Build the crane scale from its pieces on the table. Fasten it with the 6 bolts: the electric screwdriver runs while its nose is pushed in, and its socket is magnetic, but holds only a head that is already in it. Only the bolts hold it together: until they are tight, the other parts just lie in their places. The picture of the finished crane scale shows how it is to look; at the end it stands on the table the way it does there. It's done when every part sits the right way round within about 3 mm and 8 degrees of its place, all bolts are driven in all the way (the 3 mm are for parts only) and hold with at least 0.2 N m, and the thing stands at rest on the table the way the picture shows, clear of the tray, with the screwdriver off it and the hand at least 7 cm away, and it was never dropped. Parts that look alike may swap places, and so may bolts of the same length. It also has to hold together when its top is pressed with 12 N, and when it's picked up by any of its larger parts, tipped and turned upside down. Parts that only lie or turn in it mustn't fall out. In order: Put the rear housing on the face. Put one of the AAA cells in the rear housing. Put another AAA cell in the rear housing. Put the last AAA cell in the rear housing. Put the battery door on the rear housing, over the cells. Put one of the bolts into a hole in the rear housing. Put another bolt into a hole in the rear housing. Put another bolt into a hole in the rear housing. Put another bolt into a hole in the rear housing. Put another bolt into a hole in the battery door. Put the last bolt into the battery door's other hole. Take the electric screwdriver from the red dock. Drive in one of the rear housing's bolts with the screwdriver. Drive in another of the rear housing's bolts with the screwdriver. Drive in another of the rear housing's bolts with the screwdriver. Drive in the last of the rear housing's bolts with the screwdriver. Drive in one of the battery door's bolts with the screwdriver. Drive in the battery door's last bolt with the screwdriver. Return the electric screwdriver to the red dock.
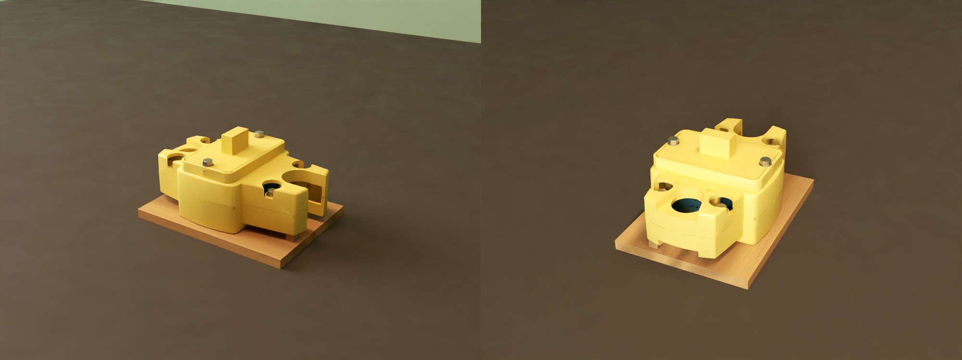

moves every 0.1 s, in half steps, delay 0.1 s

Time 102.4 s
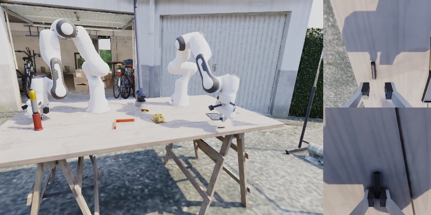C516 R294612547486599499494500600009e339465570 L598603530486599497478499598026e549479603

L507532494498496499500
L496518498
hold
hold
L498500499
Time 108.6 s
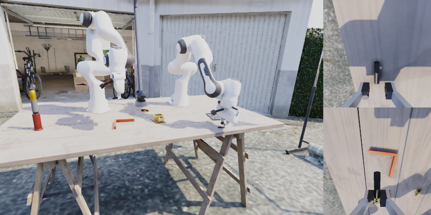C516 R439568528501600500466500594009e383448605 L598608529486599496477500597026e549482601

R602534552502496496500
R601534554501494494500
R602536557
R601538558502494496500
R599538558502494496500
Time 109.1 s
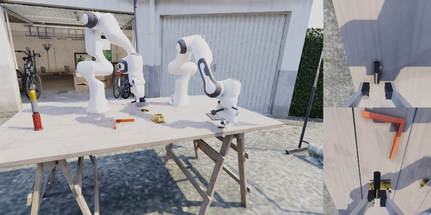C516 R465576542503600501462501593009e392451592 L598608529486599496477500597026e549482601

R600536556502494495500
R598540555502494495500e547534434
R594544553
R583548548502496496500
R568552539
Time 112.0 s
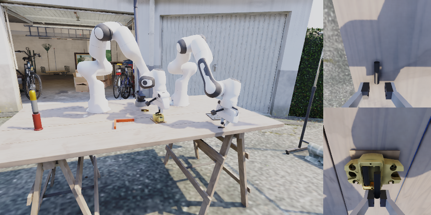C516 R497598560507600503457500590009e413467572 L598608529486599496477500597026e549482601

R496510498502502496500
R498512499
R500510500501500498500
R500506500
R498502499
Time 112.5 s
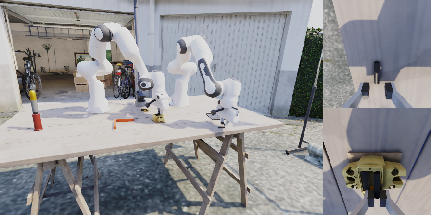C516 R497600560509600504458500591009e414468570 L598608529486599496477500597026e549482601

R496502498
hold
R497500501
R497500501
hold
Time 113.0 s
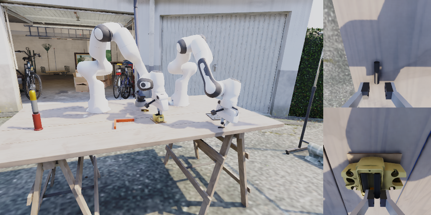C516 R496601560509599504458500591009e413468570 L598608529486599496477500597026e549482601

hold
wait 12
R500502500500500500514
R500502500500500500506
hold
hold
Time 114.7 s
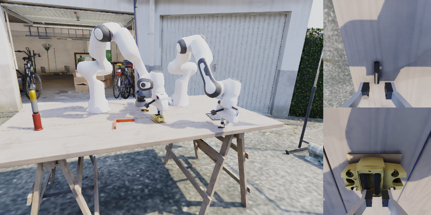C516 R496601560509600504458500591021e414468570 L598608529486599496477500597026e549482601

hold
hold
hold
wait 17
R501498498499500502500
R500494496498500504500
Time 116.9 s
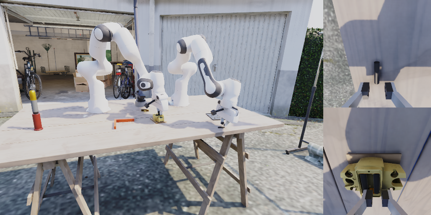C516 R496601560509600504458500591015e414468570 L598608529486599496477500597026e549482601

R501492492497500507500
R502496490494500513500
R502498490494500513500
R501500494496500509500
hold
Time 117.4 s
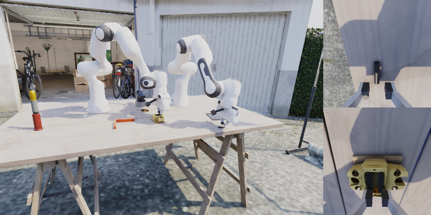C516 R496600557500600500458500591015e415468572 L598608529486599496477500597026e549482601

hold
R500500500498500499485
hold
hold
R500500500
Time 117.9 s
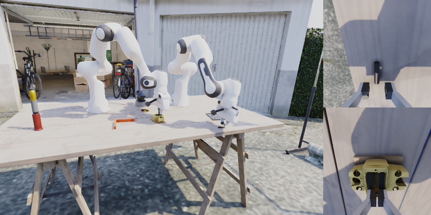C516 R496600558500600499458501591000e415468572 L598608529486599496477500597026e549482601

hold
R498504499
R496506498
R494508499
R494506499
hold
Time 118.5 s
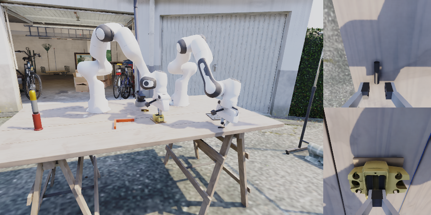C516 R495601557500600499458501591000e415468572 L598608529486599496477500597026e549482601

R496502500
R496504500
hold
hold
hold
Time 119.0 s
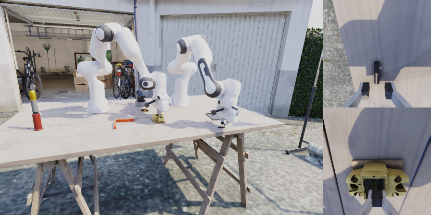C516 R495602557500600499458501591000e415468572 L598608529486599496477500597026e549482601

hold
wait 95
R498490499 L500506500
R496472498 L503514499
R482454487 L503518499
R459446475 L501514498
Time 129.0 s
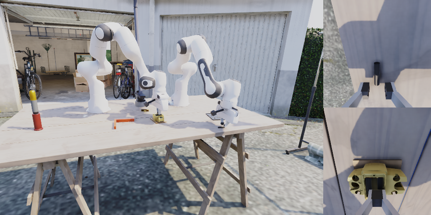C516 R494598557500600499458501591000e412465574 L599610529486599497477500597026e550483600

R432448461 L500508500
R417456452502500501500 L501506503
R406466447
R402476445 L500502500500500500474
R402480445
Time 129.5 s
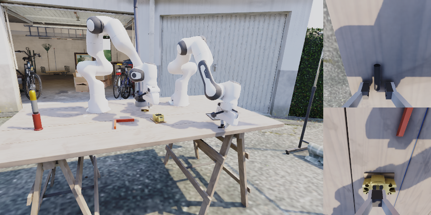C516 R474586546501600499458501591000e397455582 L599612529486599497477500597026e550484599

R402482445
R404480446
R404480446
R402480445
R400480444
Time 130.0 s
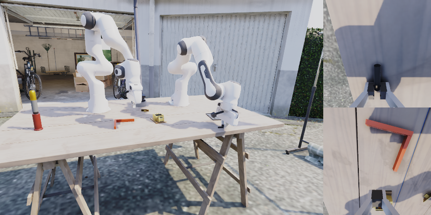C516 R449581532501600500457501591000e388450591 L599612529486599497477500597009e550484599

R400480444
R402482445
R402482445
R404482446
R414482453
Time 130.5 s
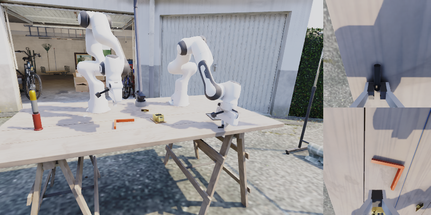C516 R423577517500600500457500590000e382449595 L599612529486599496477500597009e550484599

R429486462
R449488473
R464490482
R478494490
R491498496
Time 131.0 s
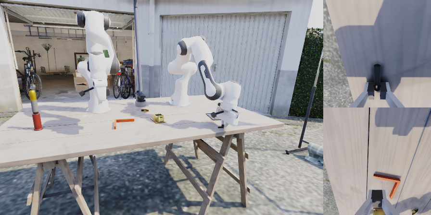C516 R408573510500600500458501591000e380448596 L599612529486599496477500597009e550484599

R498500499
hold
hold
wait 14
L500492500
L499474502
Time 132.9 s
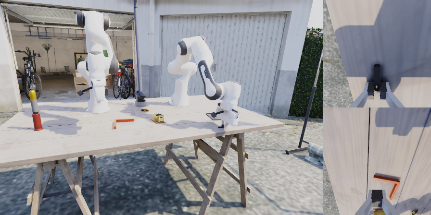C516 R408573509500600499458500591000e380448596 L599611529486599497477500597009e550484600

L492454503500508500500
L473438506501524498500
L449436512502544496500
L425446517500562496500
L411464522501572494500
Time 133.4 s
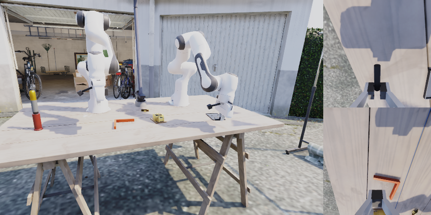C516 R408573509500600500458500591000e380448596 L589597531488599500506501600009e546472608

L405478521501576494500
L402486522499578493500
L400492523498578495500
L400492523497576497500
L402494524497576497500
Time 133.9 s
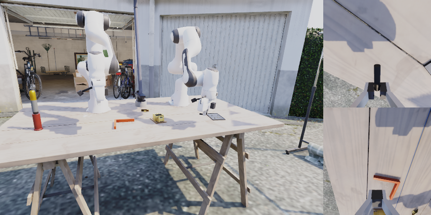C516 R408573509500600500458500591000e380448596 L564593537495600504570500572009e539464618

L402492524495576496500e475480531
L402494524495576498500
L400494523495576498500
L400494523494574499500
L395492523496576500500
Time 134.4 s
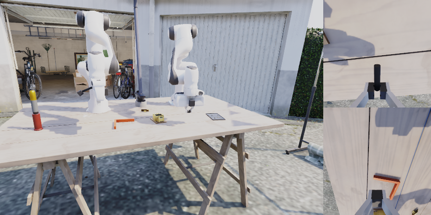C516 R408573509500600500458500591000e380448596 L537591543500600500600500509009e534459626

L399492520495576502500
L399492520495576502500
L401492519494576504500
L401492519494576504500
L401494521496576505500
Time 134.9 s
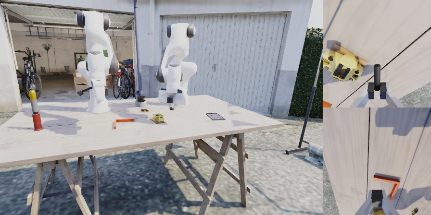C516 R408573509500600499458500591000e380448596 L511589549497600496581500441009e531457630

L402502522496572505500
L410512521498562505500
L426526517498544504500
L452534509499524502500
L477536503499508502500
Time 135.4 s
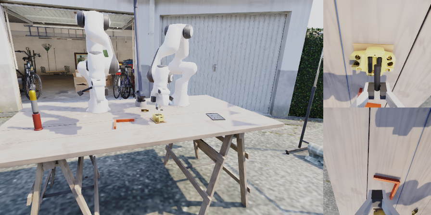C516 R408573509500600499458500591000e380448596 L490593554493600496544500410009e527460627

L493530501
L500520500e490510489
hold
L500502500
hold
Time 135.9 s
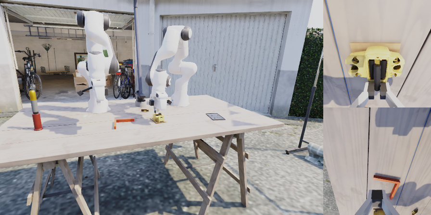C516 R408573509500600499458500591000e380448596 L489598554492600496543500410009e525462624

hold
hold
L500500500500502500500
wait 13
L500504500499500502500
L501508498498500504500
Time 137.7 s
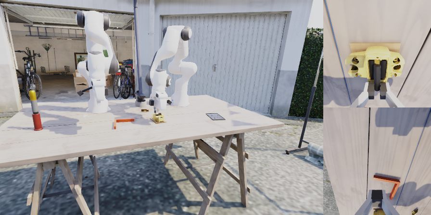C516 R408573509500600499458500591000e380448596 L489598554492600496543500410009e525462624

L503510499498498504500
L503510499498498504500
L500508500498500504500
L502508501
L502504501
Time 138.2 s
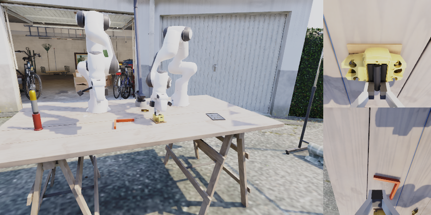C516 R408573509500600499458500591000e380448596 L489600554489599495543500410009e526464622

L504502502
hold
L502498501
hold
hold
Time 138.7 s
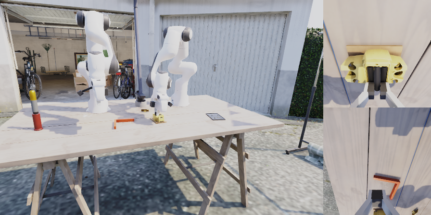C516 R408573509500600499458500591000e380448596 L490601554488599495543500410009e526463622

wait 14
L500500500500500500515
L500500500500500500503
hold
hold
hold
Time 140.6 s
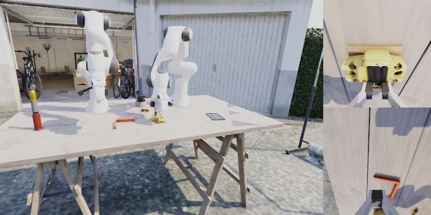C516 R408573509500600499458500591000e380448596 L490600554489599495543500410012e526463622

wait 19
L502500501502500495500
L502496501510500483500
L502492501510500478500
L500494500507500485500
L502498501
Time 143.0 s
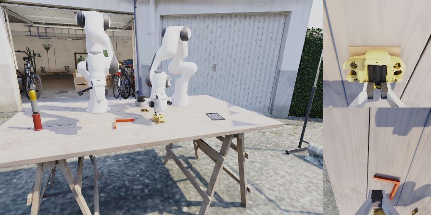C516 R408573509500600499458500591000e380448596 L490600554499600500543500410012e522463624

hold
L500500500498500499488
hold
L500500500500500500500
L500500500
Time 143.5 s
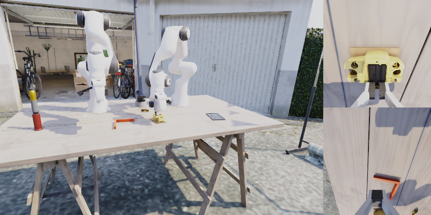C516 R408573509500600499458500591000e380448596 L490600554500600500543500410000e522463624

hold
L501504503
L504508502
L505508502
L505504502
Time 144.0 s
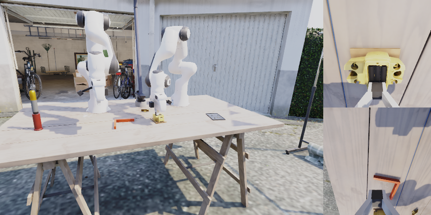C516 R408573509500600499458500591000e380448596 L491601554500600500543500410000e522464623

L505504502
L506504501
hold
L502502501
hold
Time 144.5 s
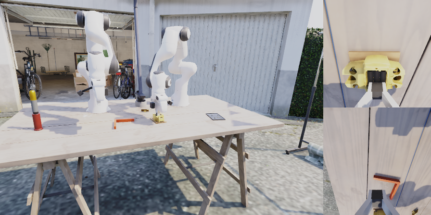C516 R408573509500600499458500591000e380448596 L492601555500600500543500410000e522464623

hold
hold
hold
hold
hold
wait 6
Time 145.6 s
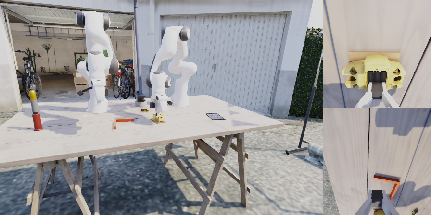C516 R408573509500600499458500591000e380448596 L492602555500600500543500410000e522464623

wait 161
R500500500500500500540
R510500507500500500540 L500490500
R526502520500500500540 L500474500
R546506534500496500540 L502454490506504507500
R560512547500490500540 L505438478513512515500
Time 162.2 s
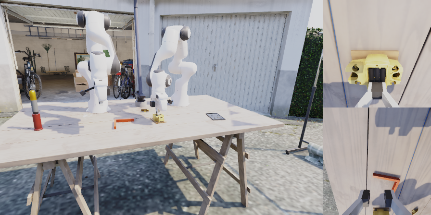C516 R413574513500600499457500590039e381448597 L492597554499600502542502409000e524461625

R575514558500480500539 L514428460523518526500
R582516565500474500500 L517422446530520535526
R584516571500470500500 L525422434536518542500
R582518572502468501500 L523424429539516546500
R578518575502468501500 L524426427540510547500
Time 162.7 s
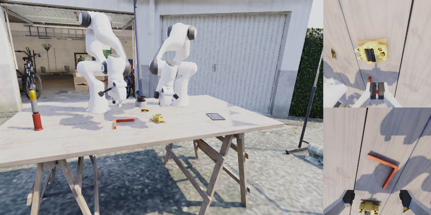C516 R434578530499600499438500578078e384448600 L497578541472591530521536409018e535462621

R577520578501468498500 L524428427543506546500e533562423
R572520583501468498500 L524436436539502540500
R568522588501468498500 L522450446532500532500
R564522592501468498500 L516464459521498522500
R558524596502468501500 L511476470512498512500
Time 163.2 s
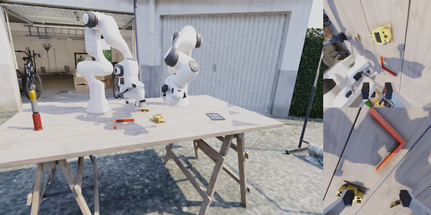C516 R452583552500600499418500557078e389449600 L502563526449567554503565424026e543477604

R551522597502468501500 L506486483
R544524598501468498500
R536524600501468498500 L501500498
R530524603503468499500
R523524605501468498500
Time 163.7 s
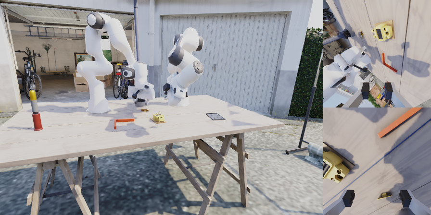C516 R463589578500600499405500531078e394450599 L503561523447564555503567425026e544479602

R518524607500468500500
R512530604500470500500
R509540596503472499500
R504548574503478499500
R501552547503486499500
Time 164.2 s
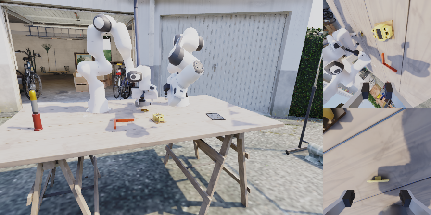C516 R466598604500600499400500506078e404454594 L503561523447564555503567425026e544479602

R501548522503492499500
R499538508
R500522500
hold
R500502500
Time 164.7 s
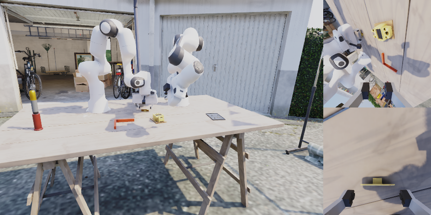C516 R466606607500600500400500502078e413459590 L503561523447564555503567425026e544479602

R500500500
hold
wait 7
R500504500
R500514500
R499522502e522516490
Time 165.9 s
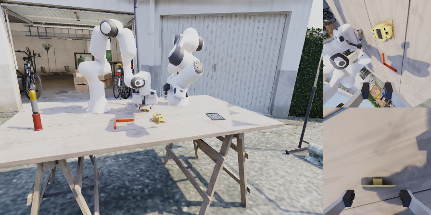C516 R466607607500600500400500502078e414460590 L503561523447564555503567425026e544479602

R498522499
R499518497
R500512500
R500508500
R500506500
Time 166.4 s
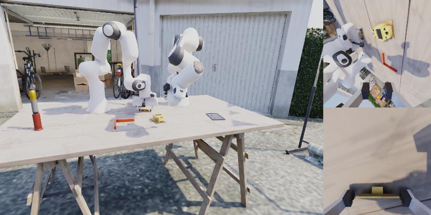C516 R466611607500600500400500502078e418463588 L503561523447564555503567425026e544479602

hold
hold
hold
R500500500500500500460
R500500500500500500460
R500500500500500500460
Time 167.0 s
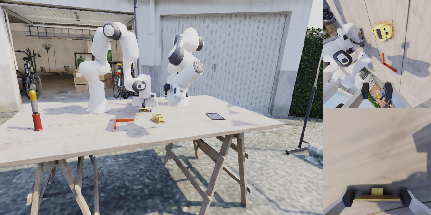C516 R466612607500600500400500502066e419464588 L503561523447564555503567425026e544479602

R500500500500500500460
R500500500500500500490
R500500500500500500490
R500500500500500500490
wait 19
R500496500
R498482499
R501462494496500500500
R506444476483496503500
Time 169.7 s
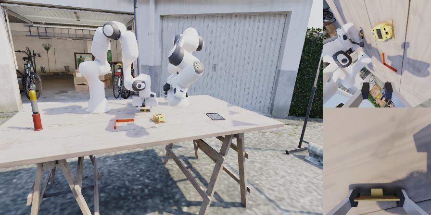C516 R466609606500600500400500502060e415461589 L503561523447564555503567425026e544479602

R513432456468492508500
R520434432451486511500
R528442414439482510500
R535452402432480509500
R540460397431478508500
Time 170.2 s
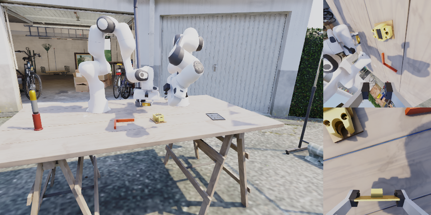C516 R471594591496593463401492492060e405454598 L503561523447564555503567425026e544479602

R540462395431476506500
R539462395433474503500
R540462395434472501500
R540464395435470499500
R541464398435468497500
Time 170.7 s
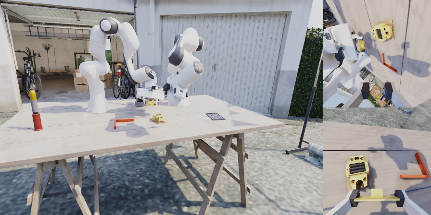C516 R480584563506557418405479479060e412458596 L503561523447564555503567425026e544479602

R541464398436468496500
R541466404438466496500
R542466411443466496500
R539468423454470495500
R533472436468476494500
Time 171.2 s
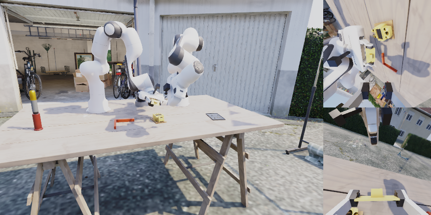C516 R491575538532508406412466467060e421464591 L503561523447564555503567425026e544479602

R524476456479486497500
R519482473
R512490488498498499500
hold
hold
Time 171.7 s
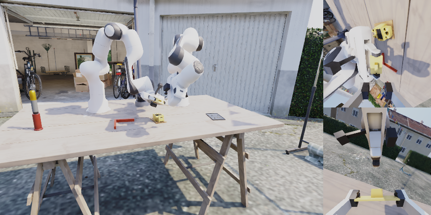C516 R496570530540496409414464463060e422466588 L503561523447564555503566425026e544479602

hold
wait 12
L499500502
L492508507
L484518517
L473528525
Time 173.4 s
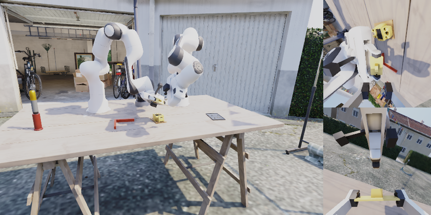C516 R496570530541496409414464463060e422466588 L502563525447564555503567425026e543479603

L471532526499500497500
L475528522
L481520518
L491512511
L491508509
